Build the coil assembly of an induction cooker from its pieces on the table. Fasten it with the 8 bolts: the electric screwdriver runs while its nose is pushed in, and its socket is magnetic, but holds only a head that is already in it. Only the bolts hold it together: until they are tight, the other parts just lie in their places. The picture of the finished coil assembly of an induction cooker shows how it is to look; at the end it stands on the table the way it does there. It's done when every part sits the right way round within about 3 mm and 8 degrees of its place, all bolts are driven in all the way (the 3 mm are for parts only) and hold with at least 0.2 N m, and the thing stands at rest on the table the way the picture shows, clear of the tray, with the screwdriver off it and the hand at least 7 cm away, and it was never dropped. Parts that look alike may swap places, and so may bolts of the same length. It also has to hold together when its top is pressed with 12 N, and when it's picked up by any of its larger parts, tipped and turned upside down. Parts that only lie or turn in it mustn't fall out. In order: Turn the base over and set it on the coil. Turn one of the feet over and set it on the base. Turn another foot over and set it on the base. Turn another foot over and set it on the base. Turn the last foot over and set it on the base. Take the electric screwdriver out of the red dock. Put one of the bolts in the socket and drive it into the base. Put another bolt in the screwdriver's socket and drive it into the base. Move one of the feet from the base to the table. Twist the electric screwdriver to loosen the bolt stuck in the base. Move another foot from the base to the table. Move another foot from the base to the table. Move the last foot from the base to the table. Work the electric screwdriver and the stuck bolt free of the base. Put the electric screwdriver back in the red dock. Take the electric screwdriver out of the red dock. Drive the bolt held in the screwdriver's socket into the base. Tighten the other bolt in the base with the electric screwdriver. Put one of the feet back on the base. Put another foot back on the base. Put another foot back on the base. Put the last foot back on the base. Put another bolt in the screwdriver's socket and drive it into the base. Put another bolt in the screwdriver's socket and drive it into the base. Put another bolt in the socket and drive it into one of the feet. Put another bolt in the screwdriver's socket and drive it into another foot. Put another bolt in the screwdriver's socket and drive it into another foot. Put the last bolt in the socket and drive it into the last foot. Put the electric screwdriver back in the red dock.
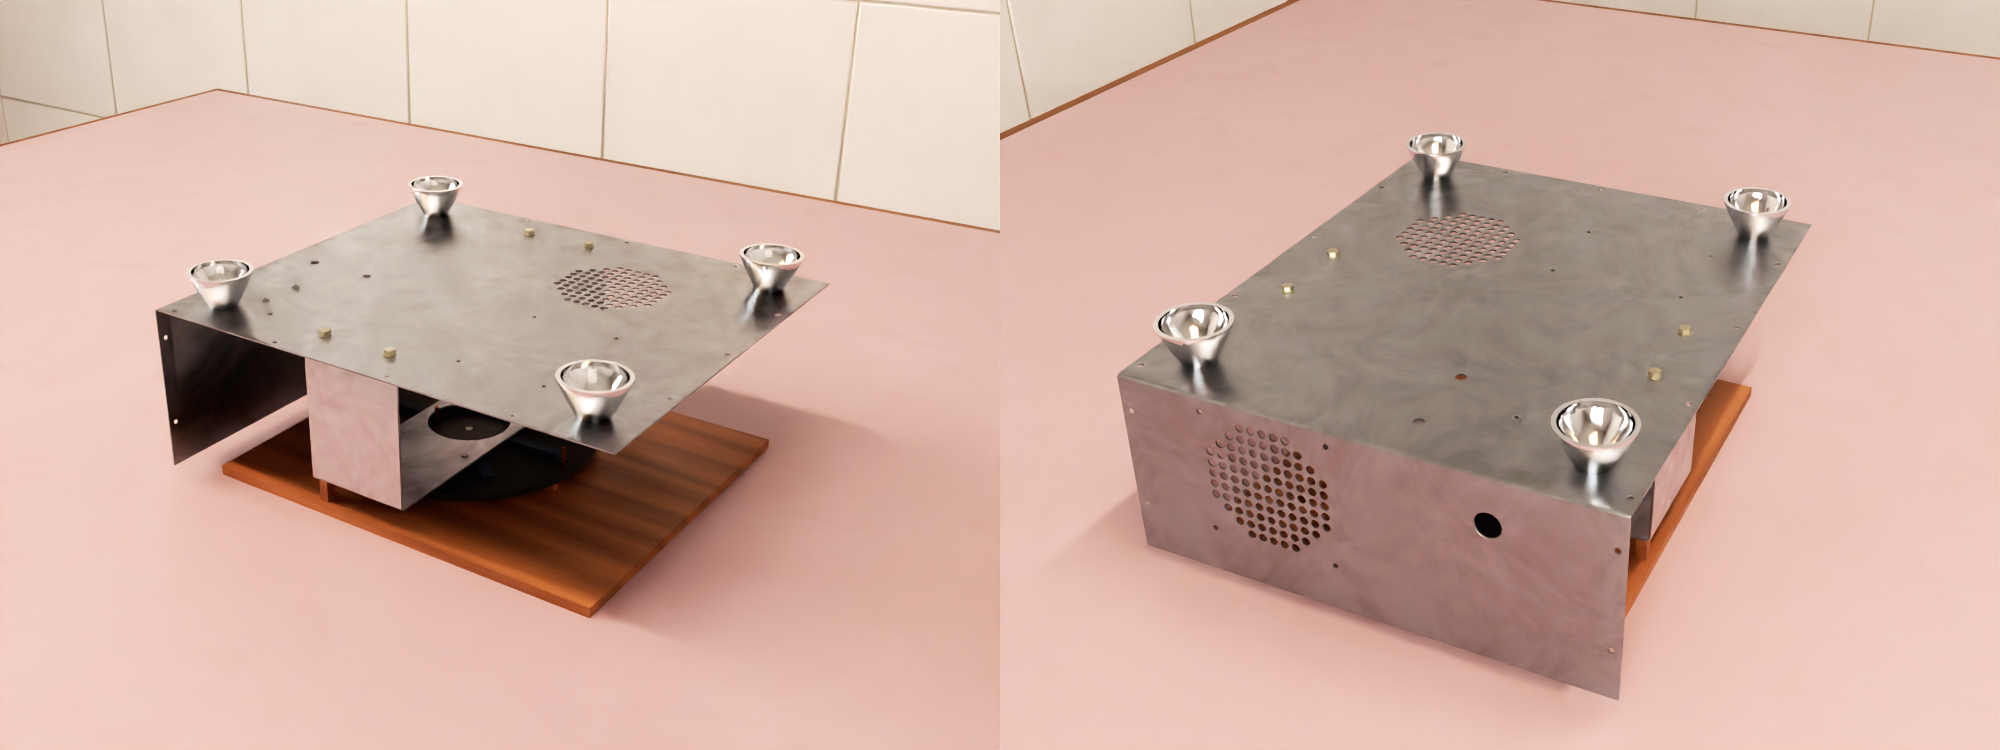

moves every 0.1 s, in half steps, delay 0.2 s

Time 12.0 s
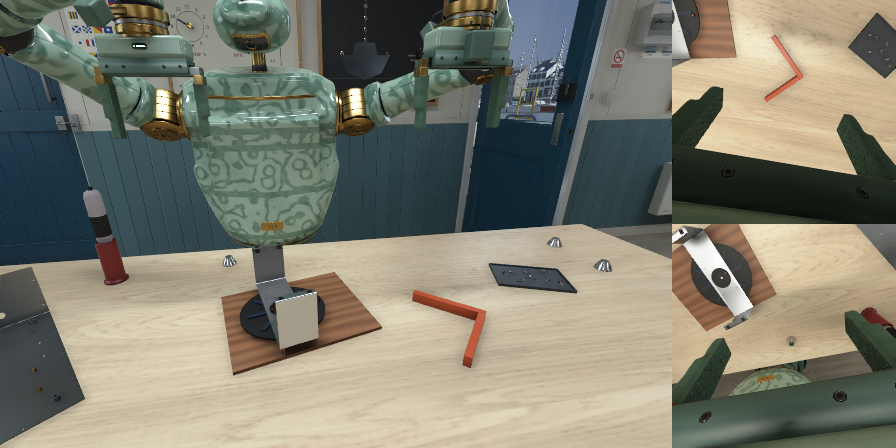C521 R437511371500600501401500483110e368467391 L549510378500600500599500516110e579479439

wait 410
R500502500e498492501 L500502500e501494502
hold
Re498486501 L499500503e500488504
Re498484501
Re498480504
Re498482504 L499502503e500486504
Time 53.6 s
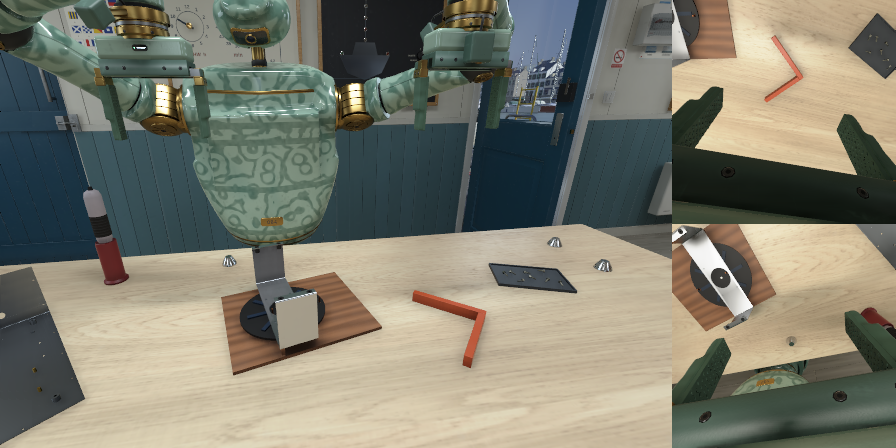C521 R437511371500600501401500483110e368464391 L549510378500600500599500516110e579476440

Re498480504 Le501484506
Re499480503 Le500480507
R499500503e499480503 Le500480507
Re499478503 Le499480505
Re500480504 Le499480505
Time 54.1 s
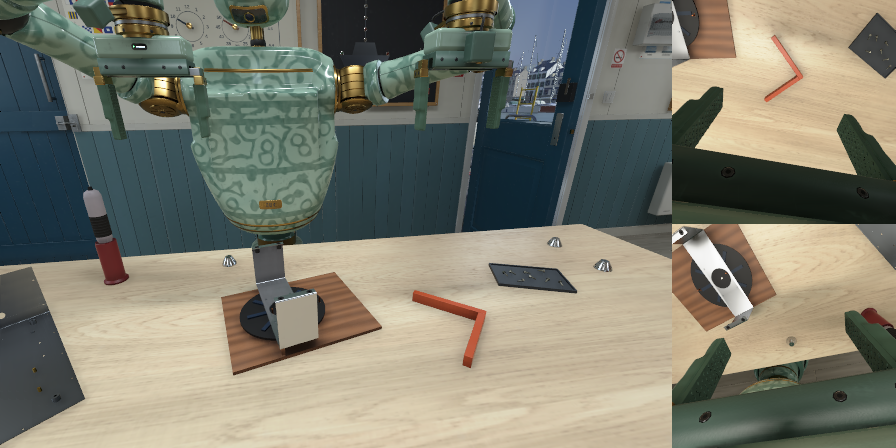C521 R437511371500600501401500483110e367459392 L549510378500600500599500516110e579471442

Re499480503 Le499480505
R500498500e499480503
hold
R499498503e501484502 L499498503e498486504
hold
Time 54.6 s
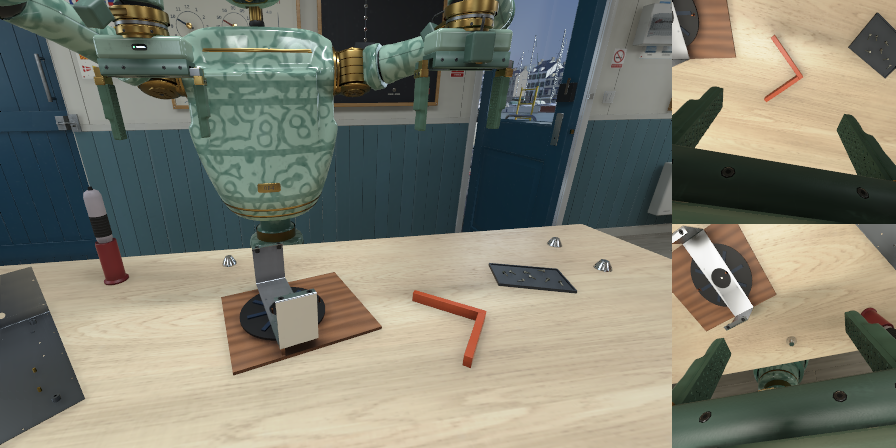C521 R437511371500600501401500483110e368454393 L549510378500600500599500516110e578466443

Re501484502 L500494500e498484504
R499498503
hold
hold
hold
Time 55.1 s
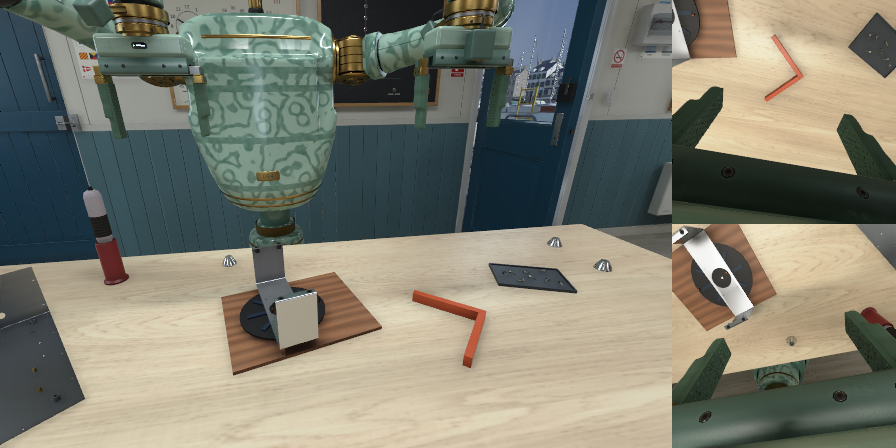C521 R437511372500600501401500483110e368451394 L549510378500600500599500516110e578463443

hold
hold
hold
hold
hold
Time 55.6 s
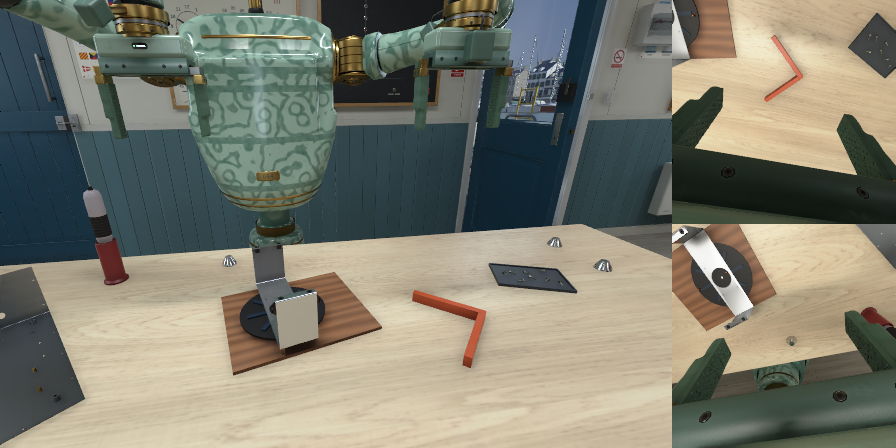C521 R437511371500600501401500483110e368451394 L549510378500600500599500516110e578463443

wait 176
B500495500
B499487500
B498477500
B497468499
B496460499
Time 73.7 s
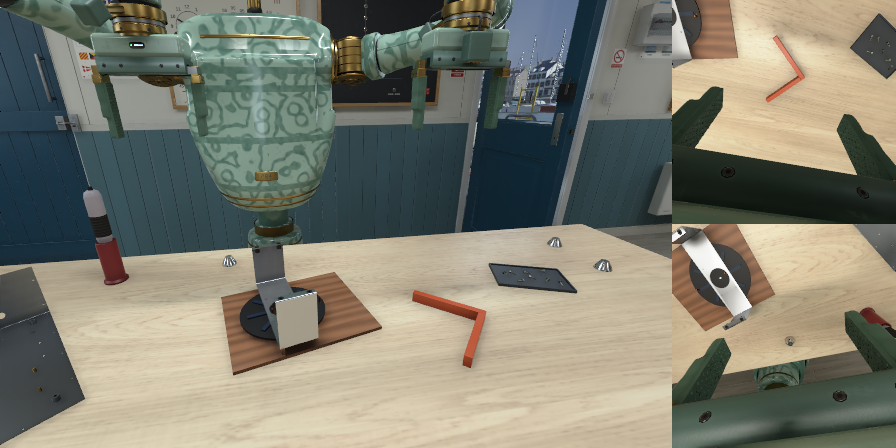C521 R433511371500600501401500483110e362451393 L545510377500600500599500516110e572463443

B495454500
B495450500
B495446499
B495446499
B495447500
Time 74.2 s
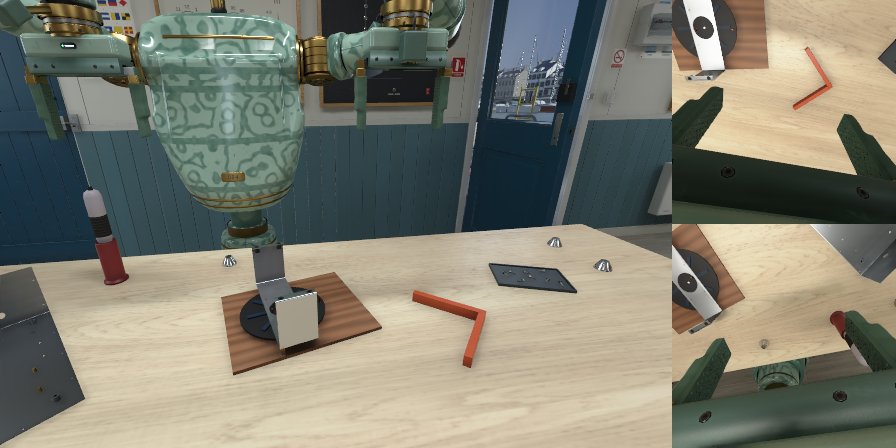C521 R405511369500600501401500484110e336451392 L517510376500600500599500516110e547463441

B496451500
B496456499
B497463499
B498472500
B498481500
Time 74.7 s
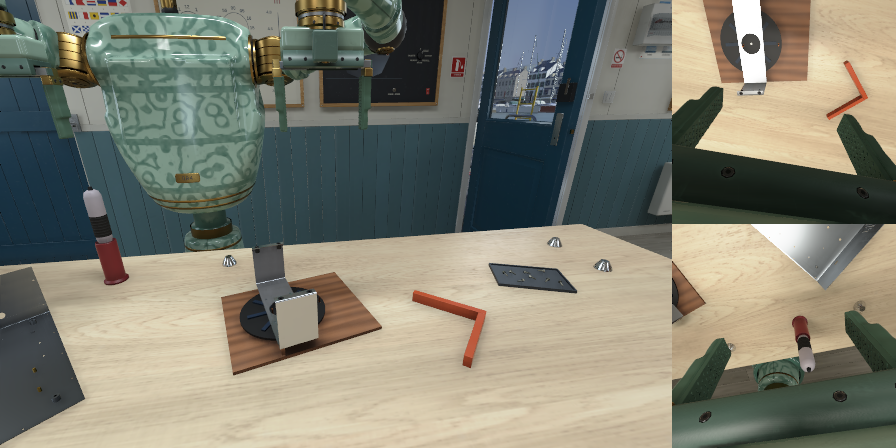C521 R379511368500600501401500484110e311451390 L491509373500600500599500516110e521463439

B499491500
hold
hold
hold
hold
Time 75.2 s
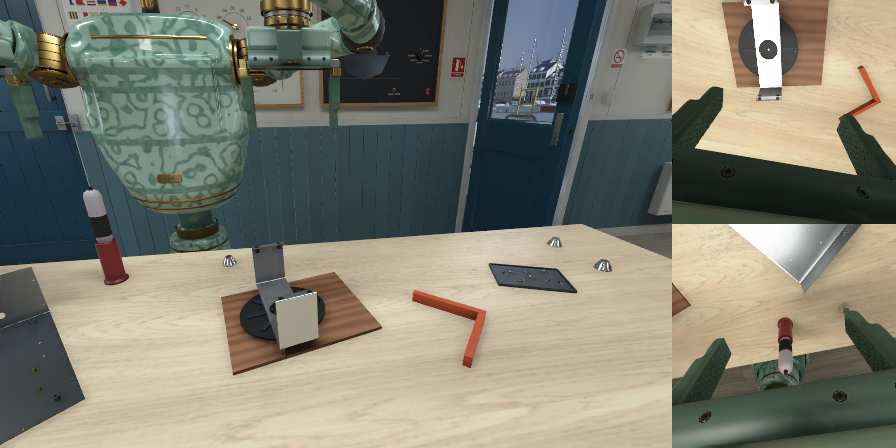C521 R374511367500600501401500484110e305451390 L486510373500600500599500516110e516463439

hold
hold
hold
hold
hold
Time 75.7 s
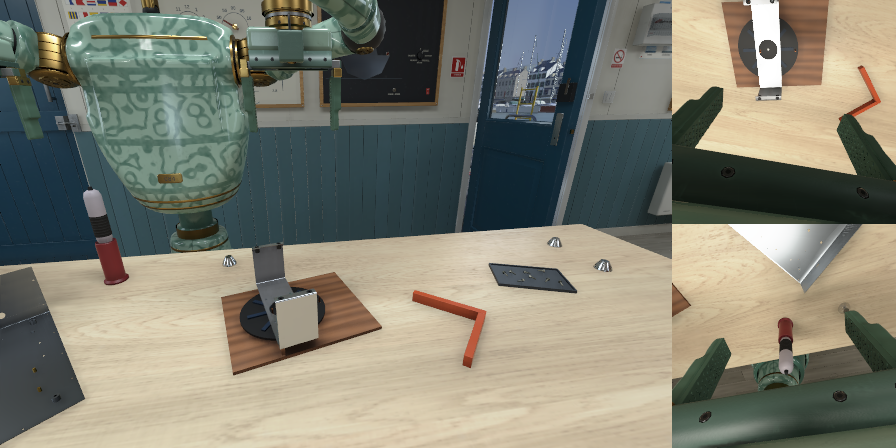C521 R374511367500600501401500484110e306451390 L486510373500600500599500516110e516463439

hold
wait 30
R500500500500500500460
R497502499500502500460
R491508496500506500460
R480520493500512500460
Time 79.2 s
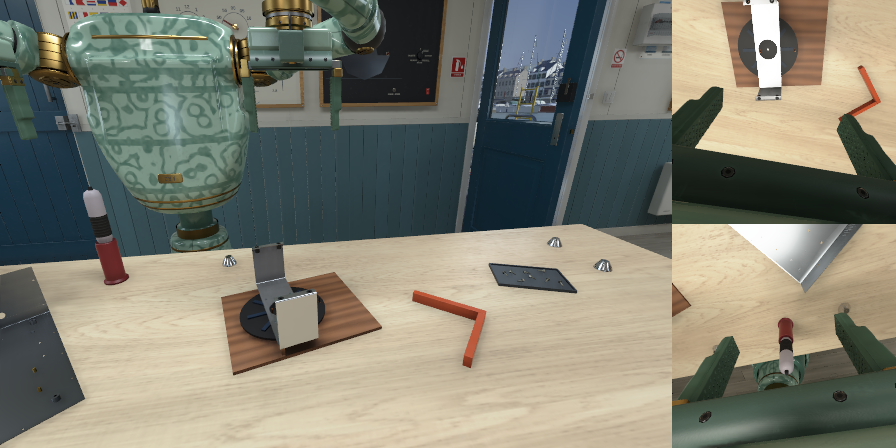C521 R374511367500600501401500484070e305451390 L486510373500600500599500516110e516463439

R469532488500520500500
R459544482500526500500
R452554478500532500500
R448560475500536500500
R447560474500536500500
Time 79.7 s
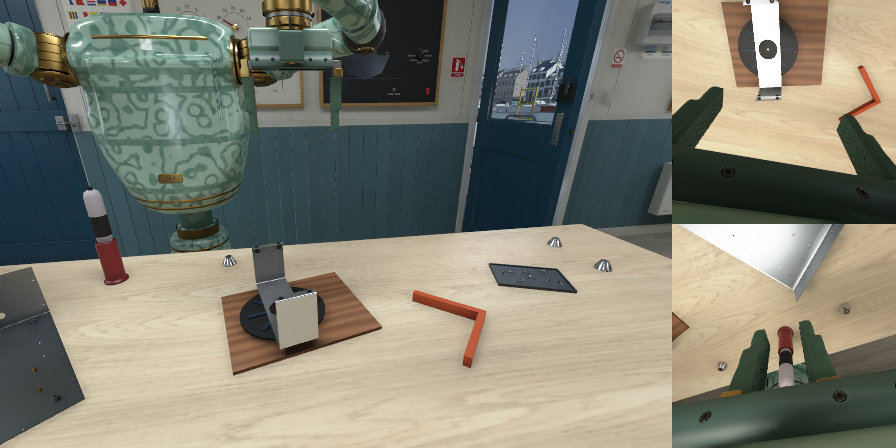C521 R365522363500600501400500505030e299457391 L486510373500600500599500516110e516463439

R447560474500534500500
R449560472498534501500
R452562475498536501500
R457564479500536500500
R465570484499536498500
